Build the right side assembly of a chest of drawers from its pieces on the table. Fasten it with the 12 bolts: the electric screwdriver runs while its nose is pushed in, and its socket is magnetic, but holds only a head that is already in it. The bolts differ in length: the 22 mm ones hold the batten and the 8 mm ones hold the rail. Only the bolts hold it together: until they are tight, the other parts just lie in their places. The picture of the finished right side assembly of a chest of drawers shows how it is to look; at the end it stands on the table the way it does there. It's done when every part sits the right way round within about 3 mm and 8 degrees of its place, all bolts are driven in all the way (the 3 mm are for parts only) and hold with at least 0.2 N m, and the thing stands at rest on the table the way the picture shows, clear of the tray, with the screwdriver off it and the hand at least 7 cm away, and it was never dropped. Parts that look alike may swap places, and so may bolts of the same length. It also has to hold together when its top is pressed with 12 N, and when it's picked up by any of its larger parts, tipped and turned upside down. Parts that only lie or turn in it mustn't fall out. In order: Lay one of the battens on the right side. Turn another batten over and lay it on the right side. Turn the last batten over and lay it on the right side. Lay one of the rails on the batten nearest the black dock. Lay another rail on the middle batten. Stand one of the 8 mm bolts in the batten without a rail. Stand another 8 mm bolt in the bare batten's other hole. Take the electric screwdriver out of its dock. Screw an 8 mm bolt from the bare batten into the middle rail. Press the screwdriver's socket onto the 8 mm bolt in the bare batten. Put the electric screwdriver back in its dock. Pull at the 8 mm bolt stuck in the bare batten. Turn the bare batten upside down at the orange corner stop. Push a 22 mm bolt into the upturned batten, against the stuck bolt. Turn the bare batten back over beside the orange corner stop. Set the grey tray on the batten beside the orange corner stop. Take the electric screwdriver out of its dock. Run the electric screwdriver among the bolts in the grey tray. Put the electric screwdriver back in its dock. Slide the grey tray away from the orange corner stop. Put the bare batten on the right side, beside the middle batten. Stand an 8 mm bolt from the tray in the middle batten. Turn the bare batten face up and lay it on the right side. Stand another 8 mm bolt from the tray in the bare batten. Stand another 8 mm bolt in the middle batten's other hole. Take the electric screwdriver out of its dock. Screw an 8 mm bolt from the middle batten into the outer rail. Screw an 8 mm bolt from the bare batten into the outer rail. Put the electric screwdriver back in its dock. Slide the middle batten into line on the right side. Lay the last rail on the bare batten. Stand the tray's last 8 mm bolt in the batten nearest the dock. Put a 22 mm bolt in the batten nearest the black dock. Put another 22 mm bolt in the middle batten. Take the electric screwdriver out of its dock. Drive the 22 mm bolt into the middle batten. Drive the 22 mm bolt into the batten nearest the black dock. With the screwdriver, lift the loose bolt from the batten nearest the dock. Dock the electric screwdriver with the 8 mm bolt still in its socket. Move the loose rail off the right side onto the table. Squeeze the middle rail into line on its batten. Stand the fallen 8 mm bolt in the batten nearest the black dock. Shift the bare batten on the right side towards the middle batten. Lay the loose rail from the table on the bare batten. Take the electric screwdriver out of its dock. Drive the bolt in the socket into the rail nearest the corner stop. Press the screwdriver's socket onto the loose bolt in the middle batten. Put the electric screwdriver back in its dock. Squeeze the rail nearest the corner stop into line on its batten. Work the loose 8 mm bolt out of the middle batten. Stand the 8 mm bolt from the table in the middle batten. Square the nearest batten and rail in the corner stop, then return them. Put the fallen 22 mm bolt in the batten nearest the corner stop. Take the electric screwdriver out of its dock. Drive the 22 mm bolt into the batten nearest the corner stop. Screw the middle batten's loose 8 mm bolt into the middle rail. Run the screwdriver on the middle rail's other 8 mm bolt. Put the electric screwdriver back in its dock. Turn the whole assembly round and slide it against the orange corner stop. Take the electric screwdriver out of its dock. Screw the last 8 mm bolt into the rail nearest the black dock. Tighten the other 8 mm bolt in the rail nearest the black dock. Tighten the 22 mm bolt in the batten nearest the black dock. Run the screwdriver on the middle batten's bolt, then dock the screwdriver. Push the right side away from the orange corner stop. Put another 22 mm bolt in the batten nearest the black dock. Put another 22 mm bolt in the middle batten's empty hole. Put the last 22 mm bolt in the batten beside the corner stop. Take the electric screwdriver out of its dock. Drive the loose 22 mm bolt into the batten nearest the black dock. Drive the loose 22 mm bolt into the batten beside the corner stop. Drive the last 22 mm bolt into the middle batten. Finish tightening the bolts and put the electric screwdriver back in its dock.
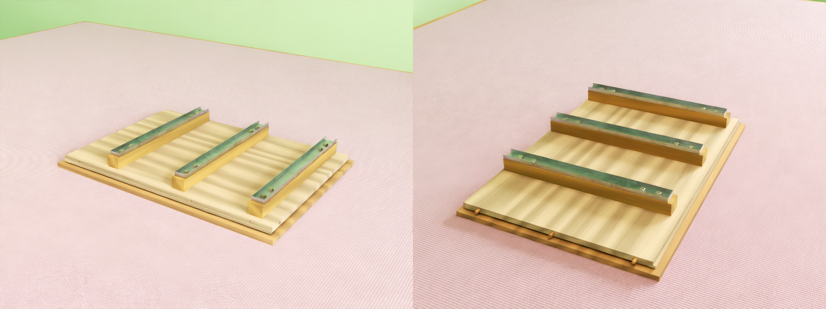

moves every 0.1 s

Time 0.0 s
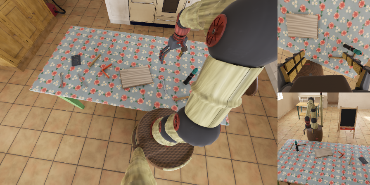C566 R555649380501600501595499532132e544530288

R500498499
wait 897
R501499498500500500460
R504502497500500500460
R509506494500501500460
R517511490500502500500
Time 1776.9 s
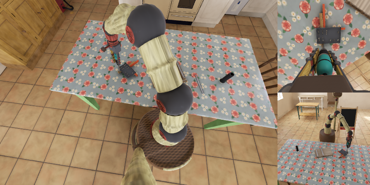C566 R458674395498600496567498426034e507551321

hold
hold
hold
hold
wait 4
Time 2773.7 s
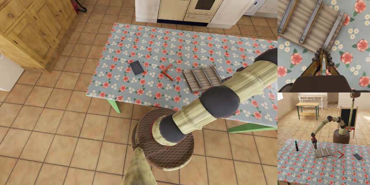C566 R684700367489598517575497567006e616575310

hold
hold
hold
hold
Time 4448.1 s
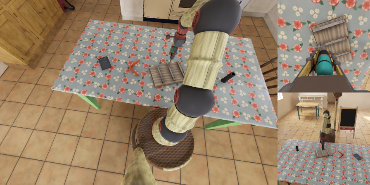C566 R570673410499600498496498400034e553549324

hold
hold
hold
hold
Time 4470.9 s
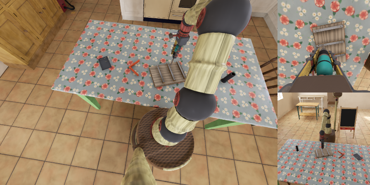C567 R573667405499600498510498401034e553545319

R507499466500487500500
R508499459500484500500
R508501457499483500500
R508502459499483500500
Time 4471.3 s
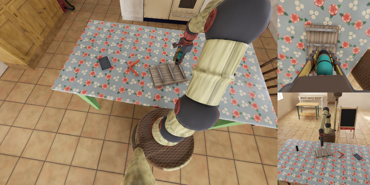C566 R576668389500600499533499406034e553540309

R508504466499486500500
R506505475500490500500
R504506483499494499500
R502505491499497499500
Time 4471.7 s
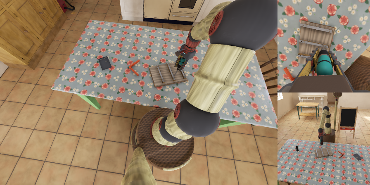C566 R579671380500600498546498411034e554538303

R500502496
R500500498
hold
hold
hold
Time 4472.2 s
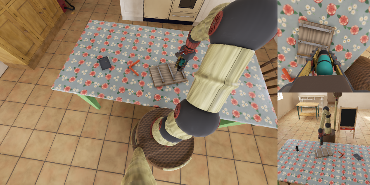C566 R579672380500600498546498411034e554538303

hold
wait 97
R498497498
R497497498
R496498497
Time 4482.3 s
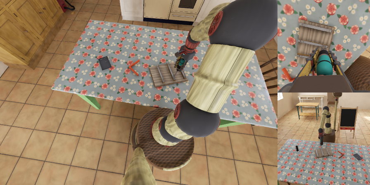C566 R579672379500600498546498411034e554538303

R495499497
R495500497
R497500498
R498500498
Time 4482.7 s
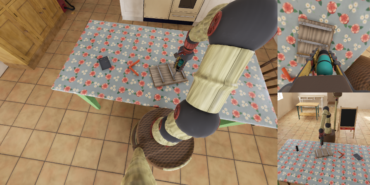C566 R577673379501600498546498411034e553538303

R499501498
R500501498
R499497499
R499496498
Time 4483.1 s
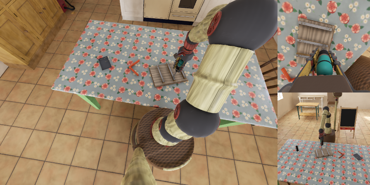C566 R577674379500600498546498411034e553538303

hold
hold
hold
R500497499
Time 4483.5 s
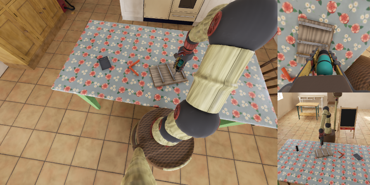C566 R577673379500600498546498411034e553538303

hold
hold
hold
hold
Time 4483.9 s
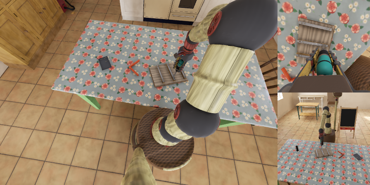C566 R577674379500600498546498411034e553538303

hold
hold
hold
hold
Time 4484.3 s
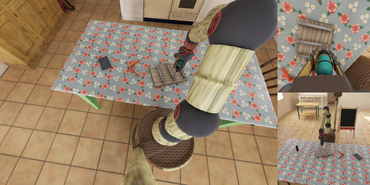C566 R577674379500600498546498411034e553538303

hold
hold
hold
hold
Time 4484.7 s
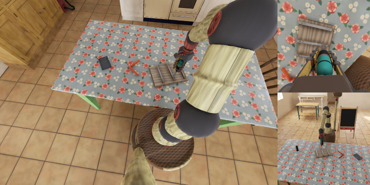C566 R577674379500600498546498411034e553538303

hold
hold
hold
hold
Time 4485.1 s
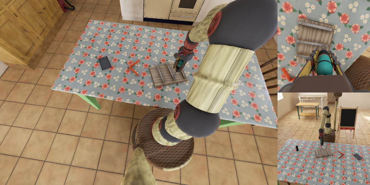C566 R577674379500600498546498411034e553538303

hold
hold
hold
hold
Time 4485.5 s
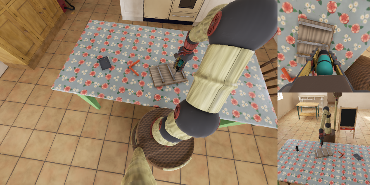C566 R577674379500600498546498411034e553538303

hold
hold
R500496498
R500495498
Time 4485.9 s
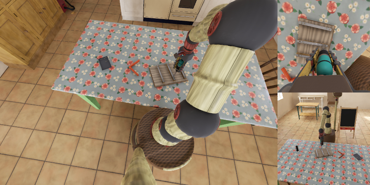C566 R577673379500600498546498411034e553538303

R500496499
hold
R500498500
R499498500
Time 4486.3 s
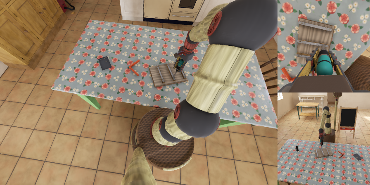C566 R578673379500600498546498411034e553538303

R499499500
R500500499
R500497499
hold
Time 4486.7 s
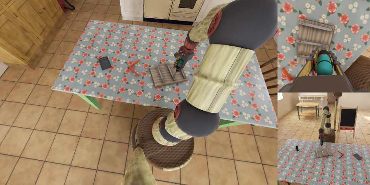C566 R578673379500600498546498411034e553538303

hold
hold
hold
hold
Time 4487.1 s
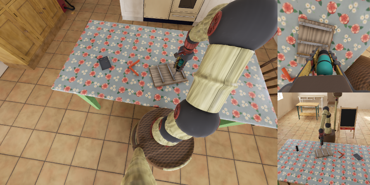C566 R578673379500600498546498411034e553538303

hold
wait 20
R500496499
hold
R499496498
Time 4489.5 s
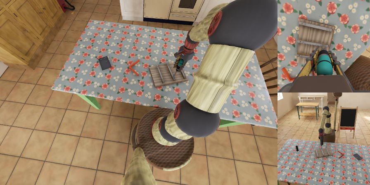C566 R578673379500600498546498411034e553538303

R498497498
R498499498
hold
R500500499
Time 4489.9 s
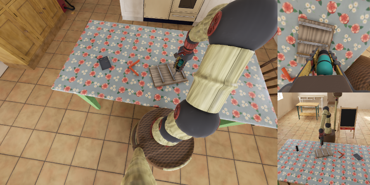C566 R577673379500600498546498411034e553538303

R501500499
R500500498
R499497498
hold
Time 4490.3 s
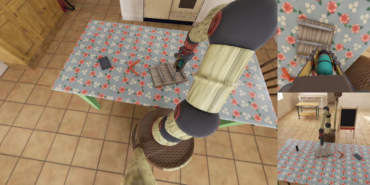C566 R577673379500600498546498411034e553538303

hold
hold
R500497499
hold
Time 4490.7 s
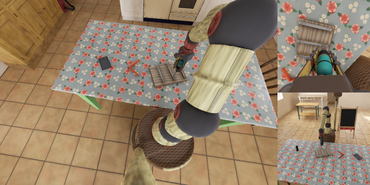C566 R577674379500600498546498411034e553538303

hold
hold
hold
hold
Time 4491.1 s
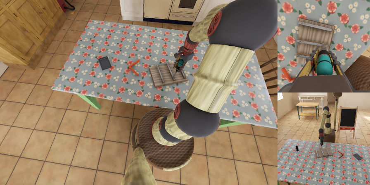C566 R577674379500600498546498411034e553538303

hold
hold
hold
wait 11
R500498499
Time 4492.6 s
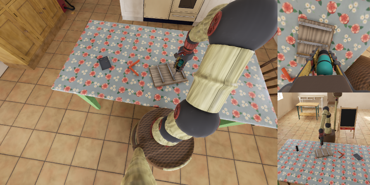C566 R577674379500600498546498411034e553538303

R500500498
R499503498
R499503498
R499502498
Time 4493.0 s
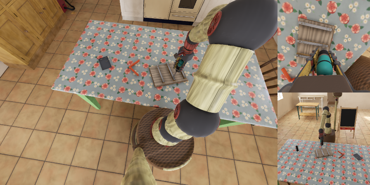C566 R578674379500600498546498411034e554538304

hold
R499502498
R500502499
hold
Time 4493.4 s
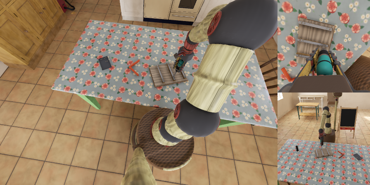C566 R578674379500600498546498411034e554538304

hold
R500502499
hold
hold
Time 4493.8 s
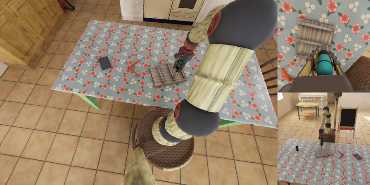C566 R578675379500600498546498411034e554539304

R499501498
R499502498
hold
hold
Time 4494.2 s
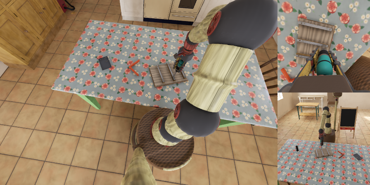C566 R578675379500600498546498411034e554539304

R500502498
hold
R499502497
R499502497
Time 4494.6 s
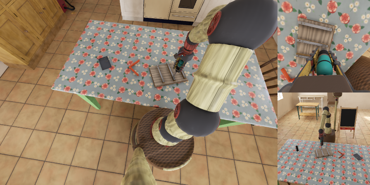C566 R578675379500600498546498411034e554539304

hold
hold
hold
R499503498
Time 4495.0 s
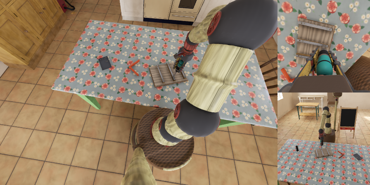C566 R578675379500600498546498411034e554539304

hold
hold
hold
hold
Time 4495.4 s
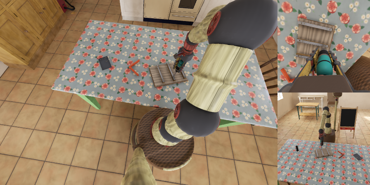C566 R578675379500600498546498411034e554539304

hold
hold
hold
hold
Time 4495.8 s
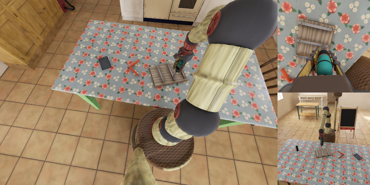C566 R578675379501600498546498411034e554539304

hold
R500501497500497500500
R500498497500493500500
R499486498500494500500
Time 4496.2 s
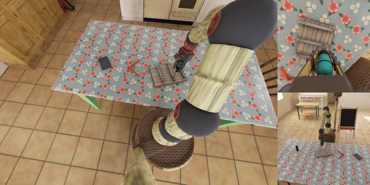C566 R578675379500600498550498413034e554539304

R499473498500497500500
R501471500
R503481501
R503492501
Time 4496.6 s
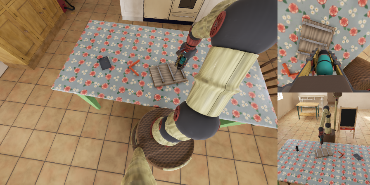C566 R578666379500600498552499415034e553536299

hold
R500497500
hold
hold
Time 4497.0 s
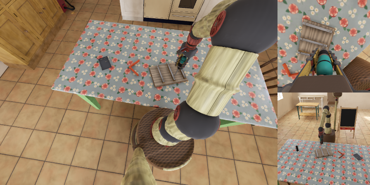C566 R579666379500600498552498415034e553536299

hold
hold
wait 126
R500495499
R501491499
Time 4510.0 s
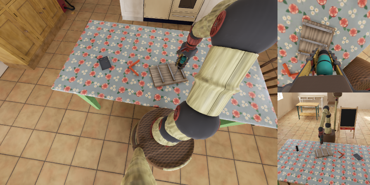C566 R579666379500600498552498415034e553536299

R506487498500501500500
R515484498
R525483498500502500500
R534484498500504500500
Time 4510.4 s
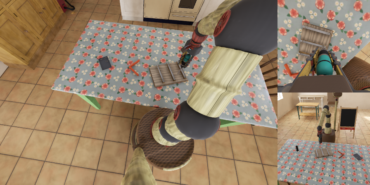C566 R583661379500600498551498414034e554535298

R542487497500505499500
R548489497500505499500
R551490496500505499500
R552490496500505499500
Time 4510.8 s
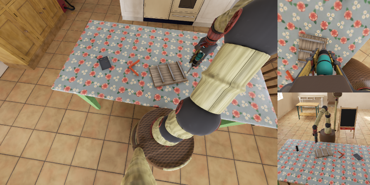C566 R605656378500600498544498410034e561536299

R552490497500505499500
R551491497500505499500
R551491498500505499500
R550490497500505499500
